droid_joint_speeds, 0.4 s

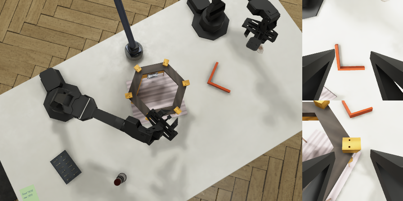R joints 36 30 54 42 78 108, 434 -32 244, -15 70 -70, 97 26 4, 44. L joints 0 -20 102 0 98 -60, 309 469 269, -1 -1 -100, 87 50 -1, 44. Camera 515 -192 1414, -16 10 -98, 50 87 0

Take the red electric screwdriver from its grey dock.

[-0.34, -0.34, 0.39, 0.14, -0.25, -1.34, 0.06, 0.00, 0.00, 0.00, 0.00, 0.00, 0.00, 0.33]
